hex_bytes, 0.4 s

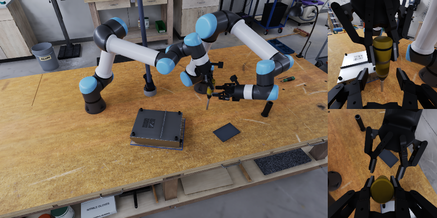R 253 670 903, 45 89 -9, -22 1 -98, 36. L 284 706 886, -84 30 46, 48 -1 88, 62. Camera 999, -1 69 73, 100 2 0

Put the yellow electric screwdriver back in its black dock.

800800800800800800B167FE80193680080080047E
